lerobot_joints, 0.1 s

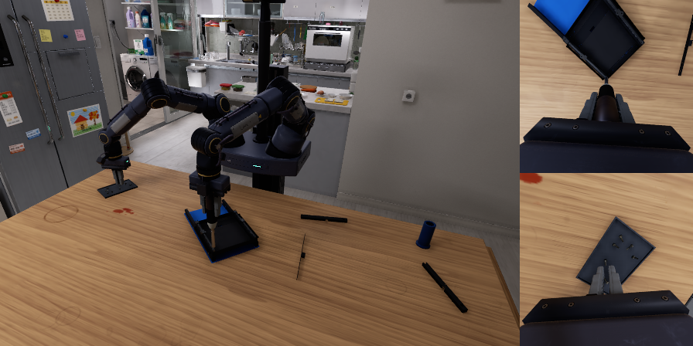R joints 7 66 -67 86 60 51 82, 402 -526 38, 0 0 -100, 28 -96 0, 8. L joints -9 63 9 50 -29 75 22, 638 95 197, 0 0 -100, 1 100 0, 32. Torso joints 552. Base. Camera 1301 503 723, -83 -32 -46, -37 93 3
{"right_j1.pos": 7.1, "right_j2.pos": 66.2, "right_j3.pos": -67.5, "right_j4.pos": 86.0, "right_j5.pos": 60.5, "right_j6.pos": 51.4, "right_j7.pos": 81.5, "right_grip.pos": 8, "left_j1.pos": -8.5, "left_j2.pos": 62.8, "left_j3.pos": 9.4, "left_j4.pos": 49.6, "left_j5.pos": -29.0, "left_j6.pos": 74.9, "left_j7.pos": 22.5, "left_grip.pos": 29, "t1.pos": 552.0, "forward.pos": 0.0, "left.pos": 0.0, "turn_left.pos": 0.0}

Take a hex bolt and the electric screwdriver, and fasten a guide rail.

{"right_j1.pos": 7.0, "right_j2.pos": 66.2, "right_j3.pos": -67.5, "right_j4.pos": 86.0, "right_j5.pos": 60.4, "right_j6.pos": 51.4, "right_j7.pos": 81.5, "right_grip.pos": 8, "left_j1.pos": -8.6, "left_j2.pos": 62.8, "left_j3.pos": 9.4, "left_j4.pos": 49.6, "left_j5.pos": -29.0, "left_j6.pos": 74.8, "left_j7.pos": 22.6, "left_grip.pos": 0, "t1.pos": 551.9, "forward.pos": 0.0, "left.pos": 0.0, "turn_left.pos": 0.0}
